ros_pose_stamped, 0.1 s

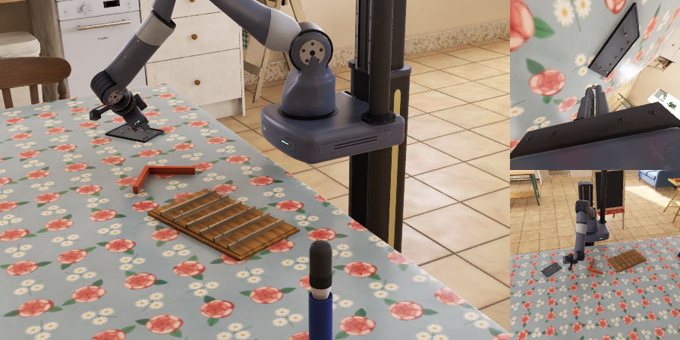R 433 -273 67, -52 -49 -70, 16 -86 48, 6. Base. Camera 1000 1652 773, -39 -83 -40, -90 44 -3
pose: {position: {x: 0.4335, y: -0.2735, z: 0.0673}, orientation: {x: 0.921, y: 0.004, z: -0.285, w: 0.264}}
gripper: {position: 0.0058}
base: {forward: 0.0000, left: 0.0000, turn_left: 0.000}

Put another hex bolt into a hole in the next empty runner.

pose: {position: {x: 0.4280, y: -0.2218, z: 0.0705}, orientation: {x: 0.916, y: -0.053, z: -0.259, w: 0.302}}
gripper: {position: 0.0004}
